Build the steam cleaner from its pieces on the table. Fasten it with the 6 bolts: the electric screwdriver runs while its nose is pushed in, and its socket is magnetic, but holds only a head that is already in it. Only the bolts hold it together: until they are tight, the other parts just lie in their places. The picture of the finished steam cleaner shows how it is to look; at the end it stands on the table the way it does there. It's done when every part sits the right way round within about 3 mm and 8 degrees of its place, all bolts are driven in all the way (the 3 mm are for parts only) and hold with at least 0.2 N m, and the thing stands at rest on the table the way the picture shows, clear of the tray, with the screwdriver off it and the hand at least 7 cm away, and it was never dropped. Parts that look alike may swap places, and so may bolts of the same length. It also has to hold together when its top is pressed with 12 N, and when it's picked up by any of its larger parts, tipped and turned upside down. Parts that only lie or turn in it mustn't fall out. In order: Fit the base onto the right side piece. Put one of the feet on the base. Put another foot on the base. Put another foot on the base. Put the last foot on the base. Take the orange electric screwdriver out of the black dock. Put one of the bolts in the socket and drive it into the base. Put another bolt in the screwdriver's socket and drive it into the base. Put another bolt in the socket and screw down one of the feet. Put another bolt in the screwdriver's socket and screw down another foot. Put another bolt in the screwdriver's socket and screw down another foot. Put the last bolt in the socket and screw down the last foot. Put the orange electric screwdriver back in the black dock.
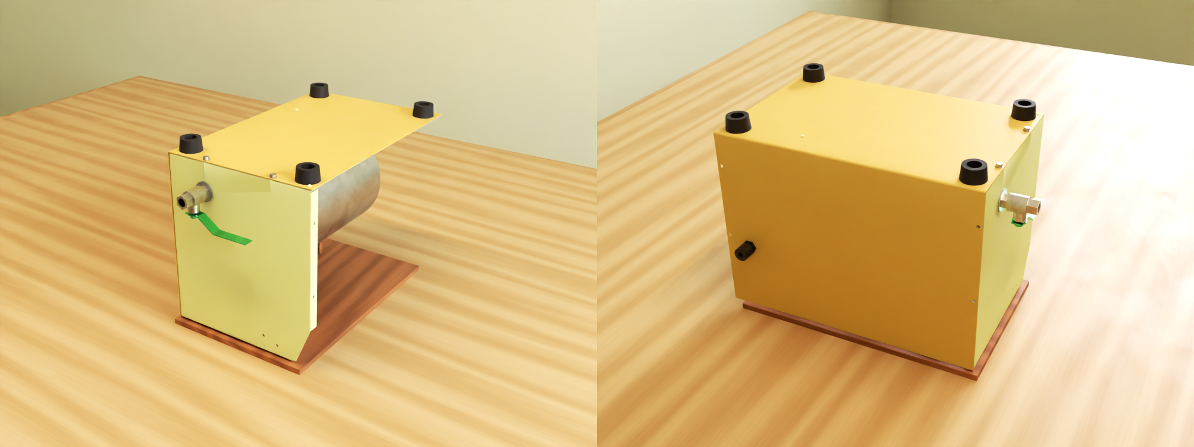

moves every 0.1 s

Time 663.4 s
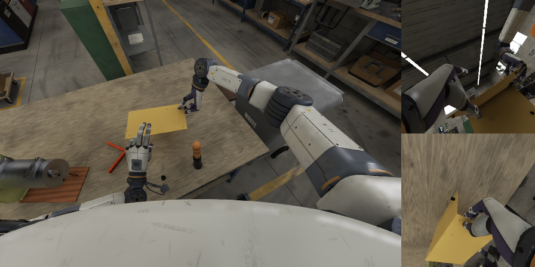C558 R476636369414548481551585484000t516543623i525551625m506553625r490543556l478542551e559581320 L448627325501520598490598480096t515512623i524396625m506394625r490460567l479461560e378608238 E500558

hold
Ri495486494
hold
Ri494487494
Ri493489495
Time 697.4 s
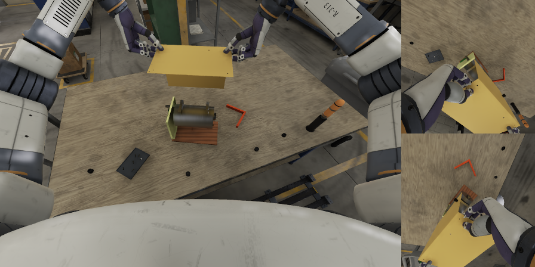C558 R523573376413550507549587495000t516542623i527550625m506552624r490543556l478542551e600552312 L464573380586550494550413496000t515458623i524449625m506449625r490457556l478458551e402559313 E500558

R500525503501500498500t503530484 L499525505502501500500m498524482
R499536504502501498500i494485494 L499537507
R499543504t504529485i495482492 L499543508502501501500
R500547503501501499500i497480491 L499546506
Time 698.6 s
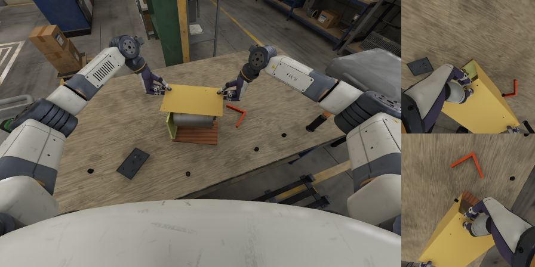C558 R521619377413548511548588497000t515542623i525551625m506552624r490543556l478542551e602575307 L463618382586551493550414492000t515458623i524449625m506449625r490457556l478458551e400581307 E500558

R500515498i495484493 L499514498
R500507499i497482492
Ri495484493
Rt502530484i494487494
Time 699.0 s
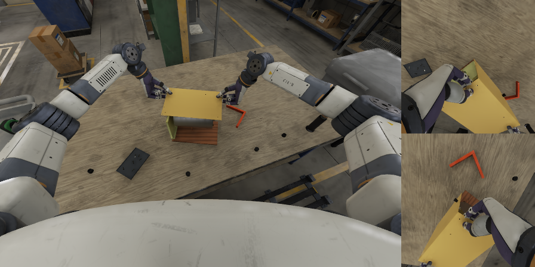C558 R521625377413548511548588497000t516542623i525551625m506552624r490543556l478542551e602577307 L462623381586551494551414492000t515458623i524449625m506449625r490457556l478458551e400583306 E500558

Ri494486494
Rt502531484i493490496 Lt504470485m498524482
Ri494487494
Ri495483492
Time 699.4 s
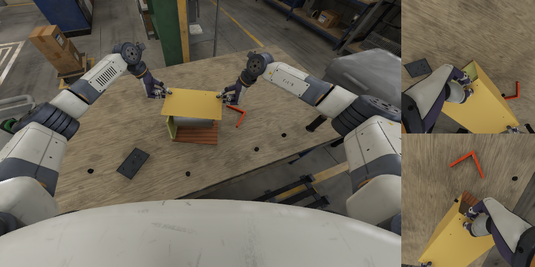C558 R521625377413548511548588497000t515542623i524552626m506552624r490543556l478542551e602577307 L462623382586551494551414492000t515458623i524449625m506449625r490457556l478458551e400583306 E500558

hold
Ri496483492
Ri497481491
Rt504530484i497482491
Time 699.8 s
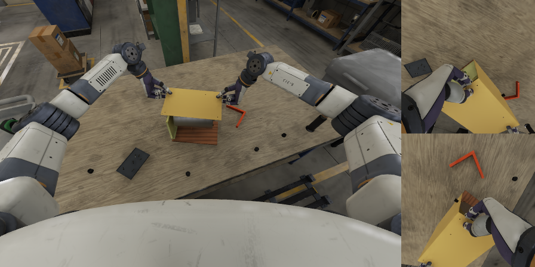C558 R521625377413548511548587497000t515542623i523551625m506552624r490543556l478542551e602577307 L462623382586551494551414492000t515458623i524449625m506449625r490457556l478458551e400583306 E500558

Ri496485493 Lt505470484
Ri495486494
Rt503531484i495488495
Ri495486493
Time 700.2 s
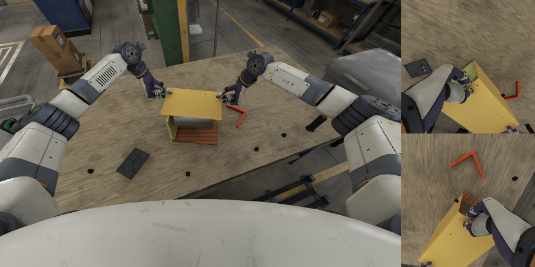C558 R521625377413548511548588497000t514542623i521552626m506552624r490543556l478542551e602577307 L462623382586551494551414492000t515458623i524449625m506449625r490457556l478458551e400583306 E500558

Ri497480490 Li494520490
Ri497481491
hold
Ri496485493 Lt504471485i494521489
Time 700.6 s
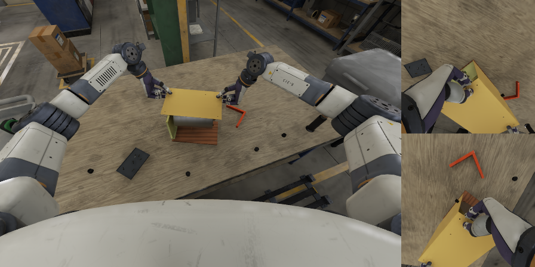C558 R521625377413548511548587497000t515542623i522551625m506551624r490543556l478542551e602577307 L462623382586551494551414492000t515458623i523448625m506449625r490457556l478458551e400583306 E500558

Ri497483492
Ri496485493
Rt502531484i494489496 Li494519490
Ri495486494
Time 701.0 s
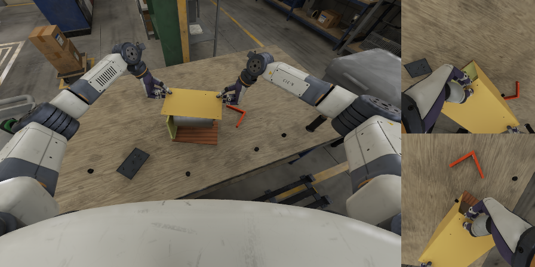C558 R521625377413548511548588497000t515542623i524551625m506551624r490543556l478542551e602577307 L462623382586551494551414492000t515458623i525449625m506449625r490457556l478458551e400583306 E500558

Ri496484493
Ri496481491 Li494520489
Ri498478489 Li494521489
Ri499478489
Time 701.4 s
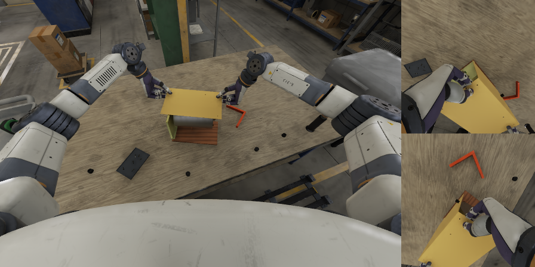C558 R521625377413548511548587497000t515542623i522551625m506551624r490543556l478542551e602577307 L462623381586551494551414492000t515458623i524449625m506449625r490457556l478458551e400583306 E500558

Ri497484492 Li494520490
Rt502531484i496486494
hold
Ri497483492 Li494521489
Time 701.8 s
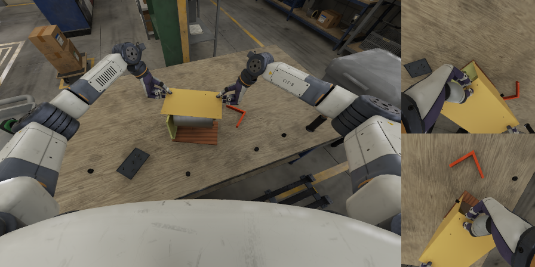C558 R521625377413548511548588497000t515542623i522552626m506551624r490543556l478542551e602577307 L462623382586551494551414492000t515458623i524448625m506449625r490457556l478458551e400583306 E500558

Rt502530484i497481491
Ri496483492
Ri496486494 L500499500500500501500i494520489
Rt501531484i495488495
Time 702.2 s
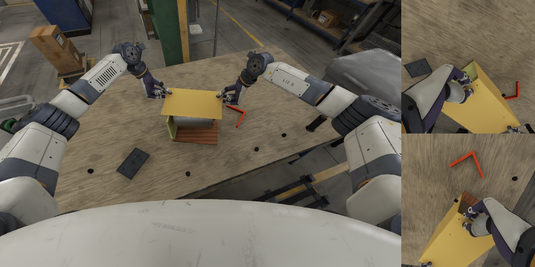C558 R521625377413548511548588497000t516541624i527550625m506551624r490543556l478542551e602577307 L462623382586551494551414492000t515458623i524449625m506449625r490457556l478458551e400583306 E500558

Ri494492497
Ri495489496
Ri495484493
R500499499i495483492m498476481
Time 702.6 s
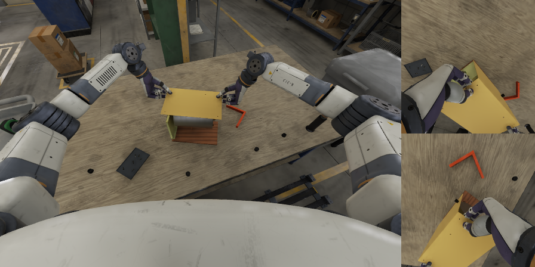C558 R521625377413548511548587497000t515542623i525553626m506551624r490543556l478542551e602577307 L462623382585552494551414492000t515458623i524449625m506449625r490457556l478458551e400583306 E500558

R500506498499499500500 L500504499500500501500
R500515497499500501500i497482491 L500511498499501502500
R500522496498500501500i498480490 L500516497499501503500
R500521497499501501500i498482491 L501516497499500503500
